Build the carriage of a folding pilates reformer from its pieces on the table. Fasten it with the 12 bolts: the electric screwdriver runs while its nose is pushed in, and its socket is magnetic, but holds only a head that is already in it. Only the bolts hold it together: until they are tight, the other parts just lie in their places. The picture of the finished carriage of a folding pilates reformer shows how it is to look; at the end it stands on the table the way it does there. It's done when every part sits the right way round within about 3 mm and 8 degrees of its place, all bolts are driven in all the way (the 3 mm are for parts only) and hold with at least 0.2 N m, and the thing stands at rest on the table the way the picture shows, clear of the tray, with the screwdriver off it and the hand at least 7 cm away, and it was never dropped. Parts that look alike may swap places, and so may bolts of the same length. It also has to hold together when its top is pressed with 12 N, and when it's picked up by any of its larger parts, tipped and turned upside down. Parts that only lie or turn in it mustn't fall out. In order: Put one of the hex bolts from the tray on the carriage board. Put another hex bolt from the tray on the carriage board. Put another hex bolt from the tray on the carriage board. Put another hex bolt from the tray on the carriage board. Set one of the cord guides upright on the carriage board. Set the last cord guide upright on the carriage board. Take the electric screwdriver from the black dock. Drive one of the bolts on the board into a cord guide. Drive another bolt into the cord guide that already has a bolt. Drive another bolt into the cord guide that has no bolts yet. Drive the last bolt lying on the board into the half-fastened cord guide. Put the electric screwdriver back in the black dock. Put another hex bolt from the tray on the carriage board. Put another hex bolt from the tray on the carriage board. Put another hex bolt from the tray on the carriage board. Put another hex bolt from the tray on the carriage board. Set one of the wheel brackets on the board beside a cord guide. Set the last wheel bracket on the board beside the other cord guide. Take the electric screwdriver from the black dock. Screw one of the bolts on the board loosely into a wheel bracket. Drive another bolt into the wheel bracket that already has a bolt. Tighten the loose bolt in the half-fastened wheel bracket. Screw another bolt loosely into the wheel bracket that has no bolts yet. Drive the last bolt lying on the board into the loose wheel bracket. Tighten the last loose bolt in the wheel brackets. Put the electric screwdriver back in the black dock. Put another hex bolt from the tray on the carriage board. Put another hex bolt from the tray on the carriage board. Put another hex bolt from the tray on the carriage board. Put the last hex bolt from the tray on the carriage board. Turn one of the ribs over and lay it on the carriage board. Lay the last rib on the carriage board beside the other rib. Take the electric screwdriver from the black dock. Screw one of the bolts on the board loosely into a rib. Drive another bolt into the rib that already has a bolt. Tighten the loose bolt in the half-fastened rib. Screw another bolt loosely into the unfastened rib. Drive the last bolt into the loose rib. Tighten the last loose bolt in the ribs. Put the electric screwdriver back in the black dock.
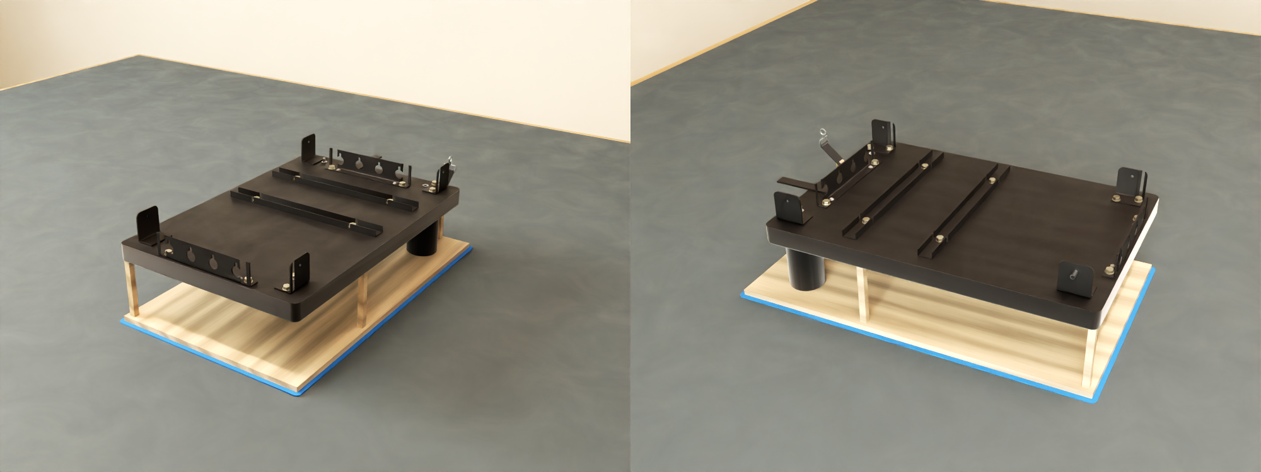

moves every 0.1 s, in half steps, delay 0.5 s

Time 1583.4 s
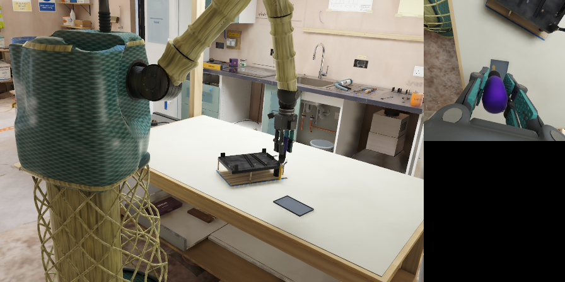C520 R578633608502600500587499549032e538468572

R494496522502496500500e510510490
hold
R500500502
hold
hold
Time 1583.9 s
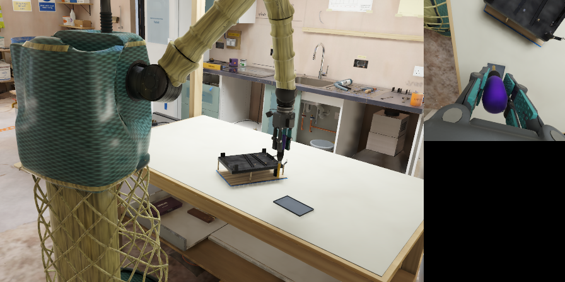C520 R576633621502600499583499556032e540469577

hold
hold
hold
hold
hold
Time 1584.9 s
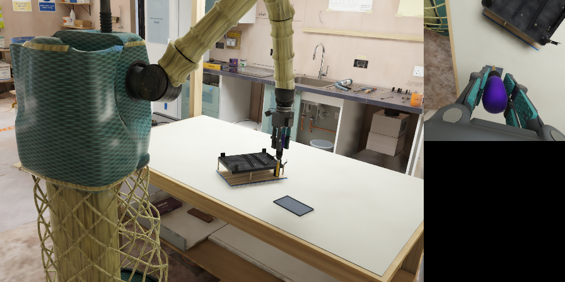C520 R576634622501600500583499556032e541470576

R475498582502478512500
R475498592502478512500
R477500598502478512500
R477500598500478514500
R477500594500478514500
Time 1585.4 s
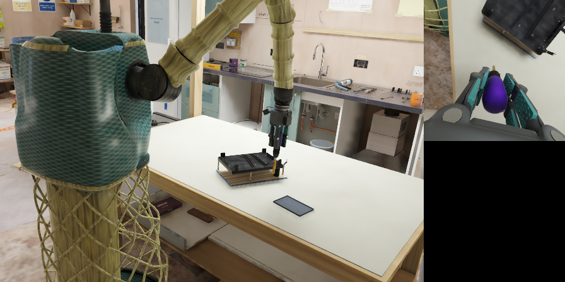C520 R573634633496600500577502564032e545474577

R479502586502478514500
R483504572502482512500
R487506554502488508500
R492506534502492504500
R496504516
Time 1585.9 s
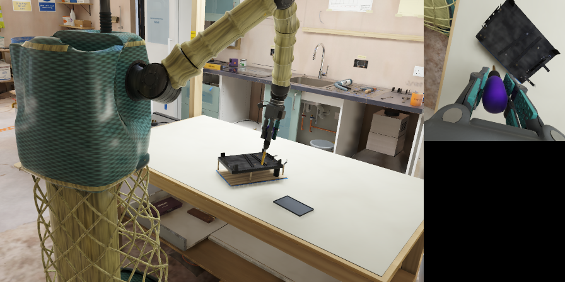C520 R567635659484599498560511579032e556486585

hold
hold
R498496500
hold
hold
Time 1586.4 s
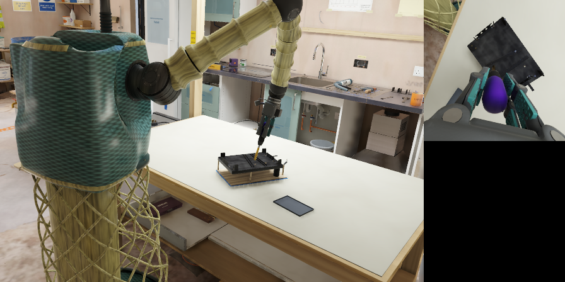C520 R565637672478597497551514585032e561494592

hold
hold
R498498500
hold
hold
hold
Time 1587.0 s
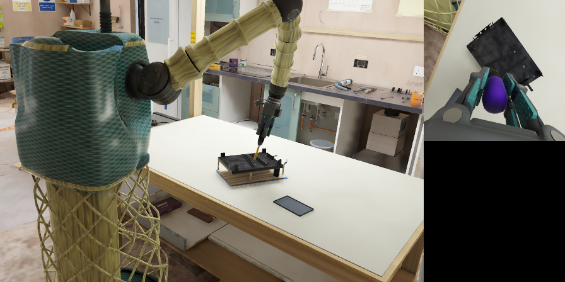C520 R565637672478598497551514585032e561494592

hold
R496498500498500498500
R490500504494500492500
R482502510490498486500
R474504516486496480500
R470504520484498476500
R468506518484498474500
R472506514486498478500
R482506508492498486500
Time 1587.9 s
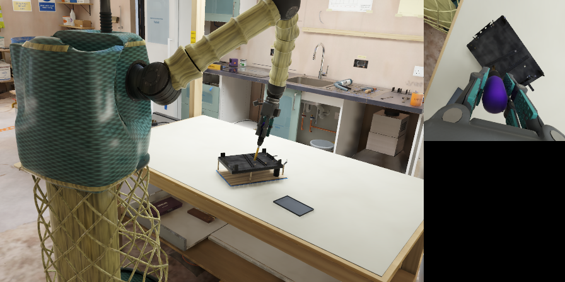C520 R563638673483598493551515585032e558490600

R494506500496498494500
R500502498
hold
hold
hold
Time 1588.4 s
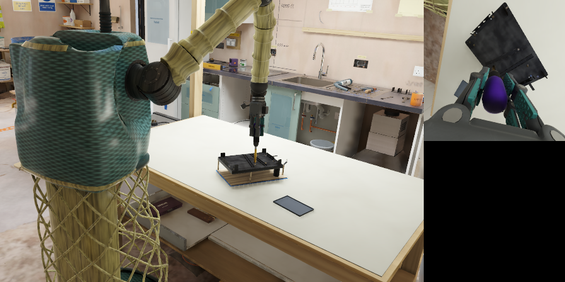C520 R556640677503598479552516584032e541481628

hold
hold
hold
hold
hold
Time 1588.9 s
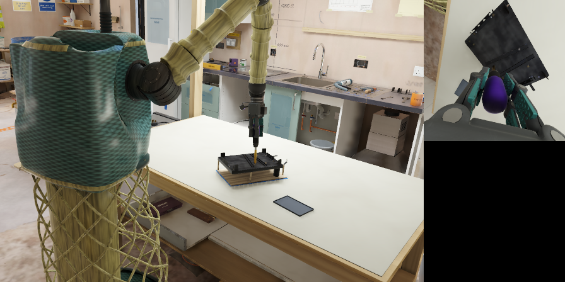C520 R556640677504598479552516584032e540481629

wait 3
R500500498
R500502498
R498502498
R498502498
hold
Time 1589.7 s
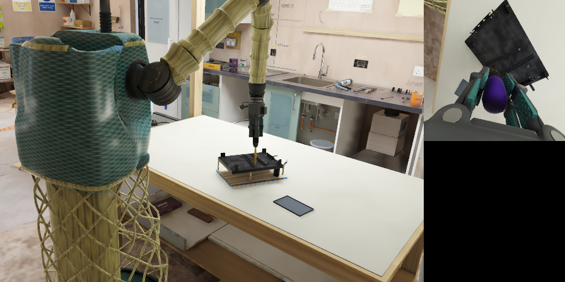C520 R556640677504598479552516584032e540481629

R500500498
hold
R500498492506502500500
R502496476518502502500
R504494462528500504500
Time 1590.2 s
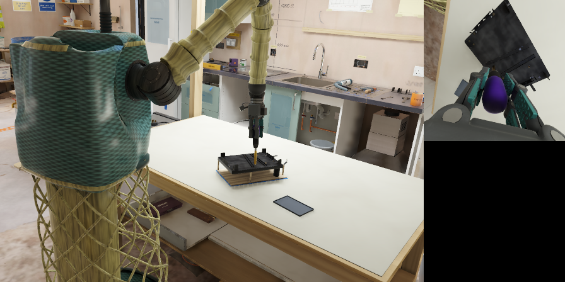C520 R556641676504598479552516584032e540481630

R503496456532500504500
R503502458530500504500
R503504460528500504500
R501506460526502506500
R501510460526510508500
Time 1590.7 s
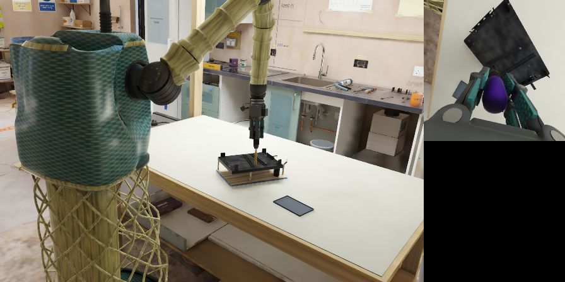C520 R557641672503600491552506585032e543478619

R501512460524518510500
R502514466520522512500
R502514470518524512500
R502514472516526512500
R502514472516526514500
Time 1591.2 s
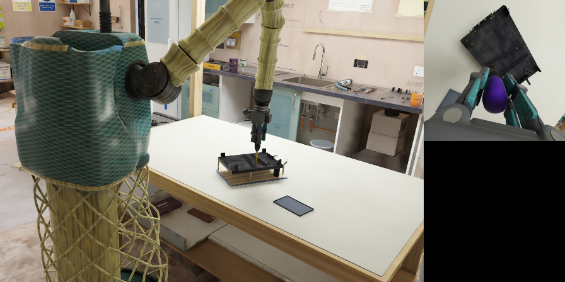C520 R558642660500598521555482581032e547477597

R502516474512526516500
R502514480508516512500
R500508492502492498500
R500504498498472486500
R500502500496466482500
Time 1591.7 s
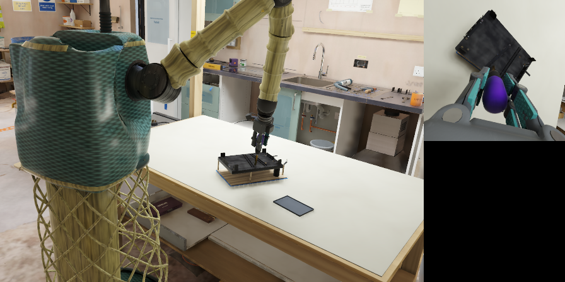C520 R558644652498590543575472561032e554484575

R498500500496468482500
R500502498496466482500
R500502498496466482500
R500502498498466482500
R500502500496466482500
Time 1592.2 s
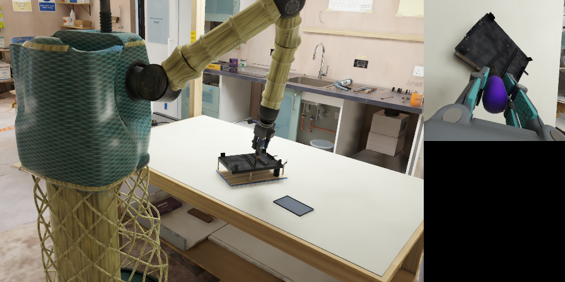C520 R558646650497587550567465565032e557489565

R500500500496466482500
R500502500498466482500
R500502498498466482500
R498502500498480490500
R498500502496506504500
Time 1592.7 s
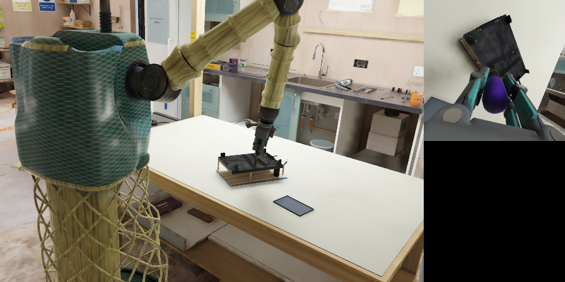C520 R558646649497587550537455581032e556488567

R498500502494524514500
R498500500494530516500
R498500502494532516500
R496498506492532518500
R498496510488532516500
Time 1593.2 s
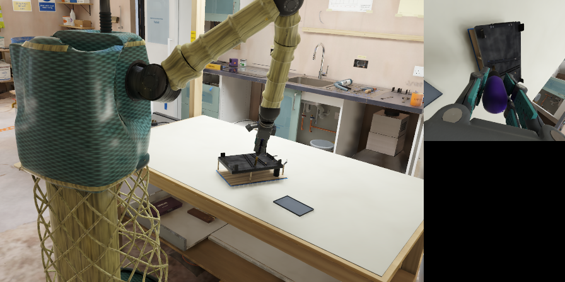C520 R559645650496587549517452586032e557488566

R498494516484530512500
R496492522480528510500
R496490524478524508500
R496492522480514504500
R496494522482500498500
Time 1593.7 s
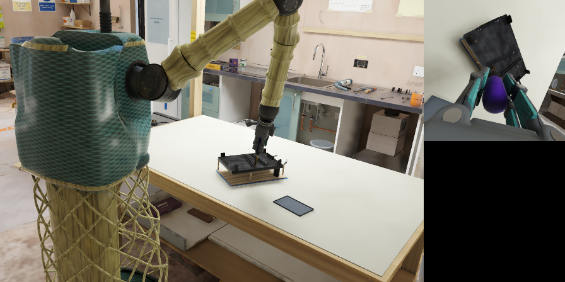C520 R558645651497589546549461578032e556487570

R496494522482486494500
R496494522482480492500
R496496518484482494500
hold
hold
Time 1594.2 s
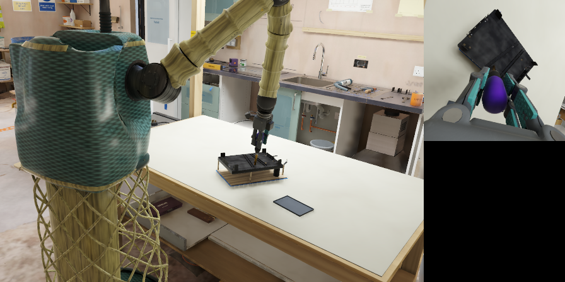C520 R558642657498595530562477575032e551480587

R500500498500498500500
hold
hold
R498500500
hold
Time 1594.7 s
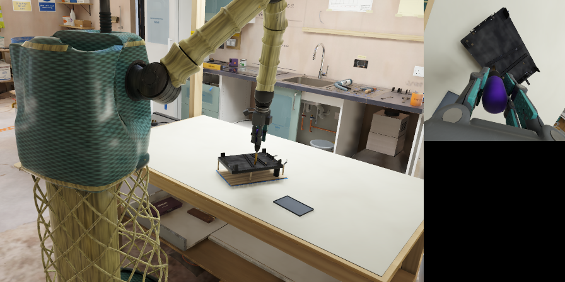C520 R558641661499598521553483583032e549478594

hold
R500498498
hold
hold
R498494500
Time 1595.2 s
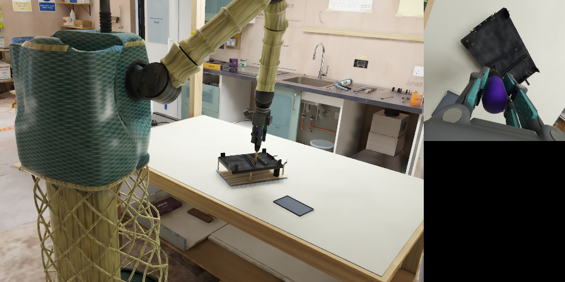C520 R558642661499598521552482584032e549478594

R498490500
R498486500
R498484502498500500500
R496482504498500500500
R494480514492500498500
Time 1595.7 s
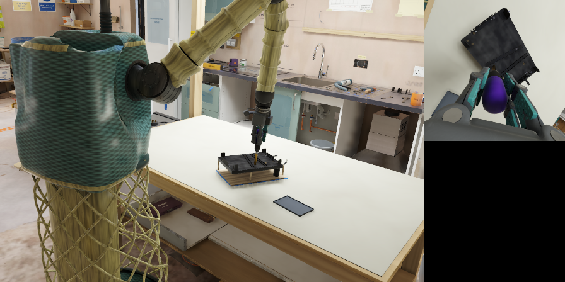C520 R558641660499598521552483584032e549478593

R490480524486500498500
R486482534482500498500e487494546
R486486536480500498500
R488492528484500498500
R490496518490500498500
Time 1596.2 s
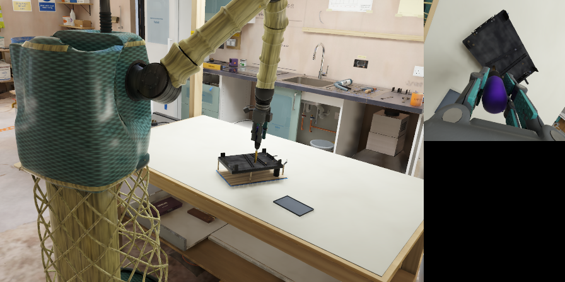C520 R557637662500598517552485584032e547476593

hold
hold
hold
hold
hold
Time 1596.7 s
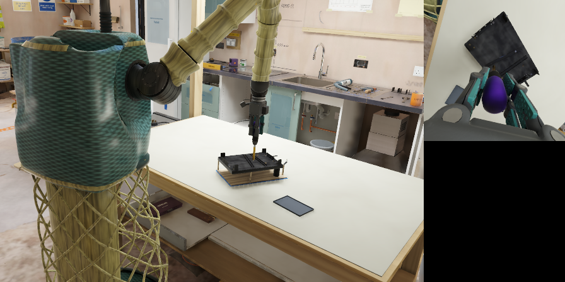C520 R555635669501600502552498585032e544475605

R498498502
hold
hold
hold
hold
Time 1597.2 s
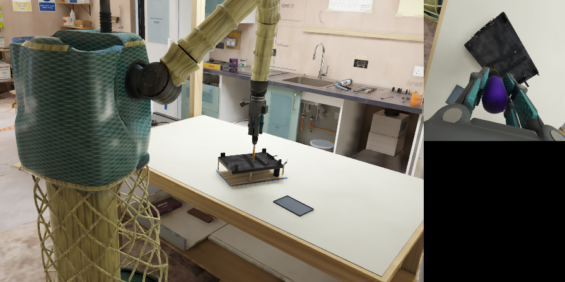C520 R554635670501600502552498585032e544475606

hold
hold
hold
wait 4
R498498498498494500500
R498498498498488500500
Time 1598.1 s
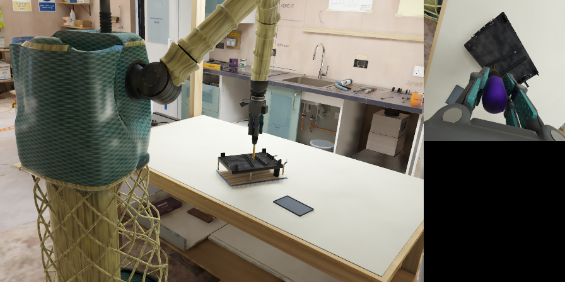C520 R554635670501600502552498585032e544475606

R496496498500476500500
R494496496500466500500
R492496494500458500500
R492496494500452500500
R492496494500448500500
R494496494500448500500
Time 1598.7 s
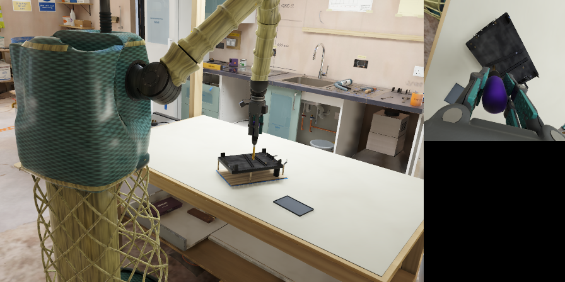C520 R554635669501600501543499590032e545476604

R494496496500448500500
R492496496500450502500
R492496494500450500500
R492496494500450500500
R490496494500450500500
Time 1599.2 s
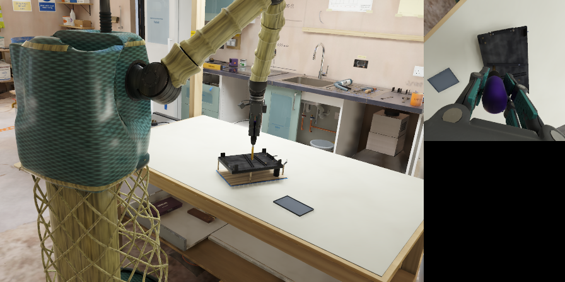C520 R552634668501600501498499600032e551480595

R492496494500448500500
R492496494500448500500
R492496494500450500500
R492496494500450500500
R492496496500452500500
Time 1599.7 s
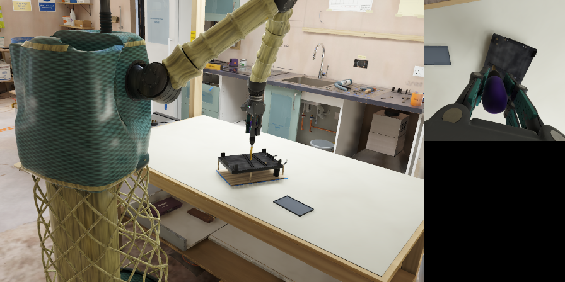C520 R551634666500600501451499587032e557487585

R492500496500458500500
R494502496500466500500
R496502496500478500500
R498502498500488500500
R498500500500494500500
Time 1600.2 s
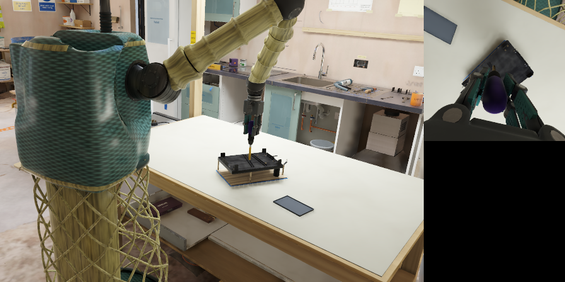C520 R549633665500600501416499554032e561492578

hold
hold
hold
hold
hold
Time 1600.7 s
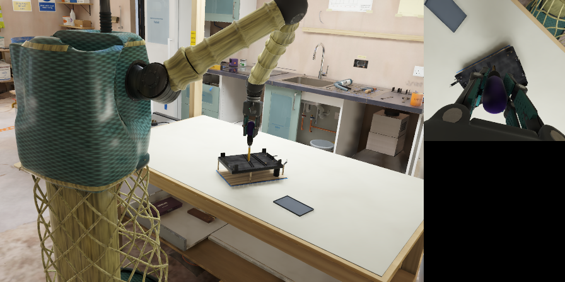C520 R548635664500600501407499537032e562495576

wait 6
R498500500
R498506500
R498514498
R498518498
R500516500
R506506502
R508500500
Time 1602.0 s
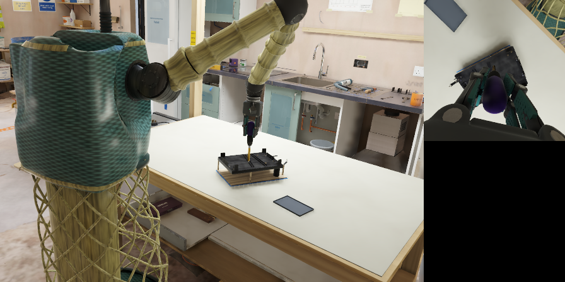C520 R548635664500600501407499537032e563495577

R510496500
R510496500
R510498502
R512500504
R512498502
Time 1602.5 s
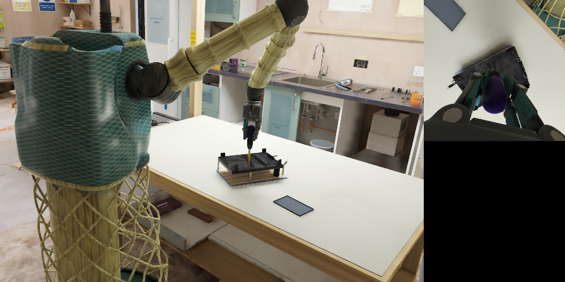C520 R549639664499600501407499537032e564497578

R510498502
R506498502
R506498502
R506498502
R504498502
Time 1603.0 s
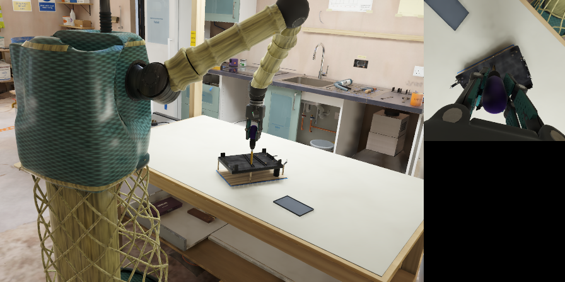C520 R552639664499600501407499537032e565498577

R504496502
hold
R502498502
R502498502
R502498500
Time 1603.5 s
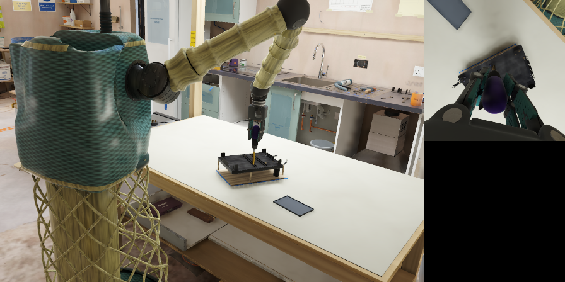C520 R555639665499600501407499537032e565499577

R502498500
hold
hold
hold
hold
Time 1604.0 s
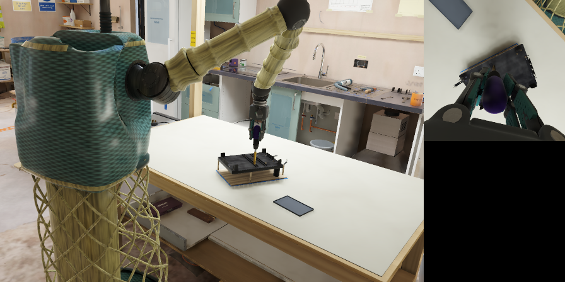C520 R556639665500600501407499537032e565499577

hold
hold
hold
hold
hold
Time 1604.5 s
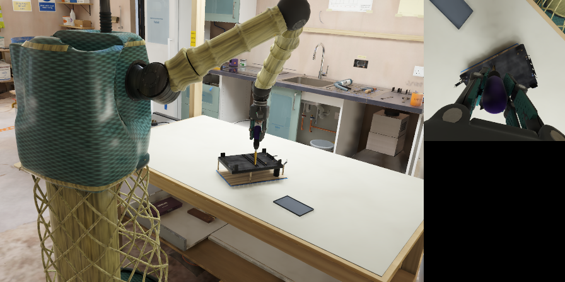C520 R556639665500600501407499537032e565499577

hold
hold
R498496500
R498494500
R498490504
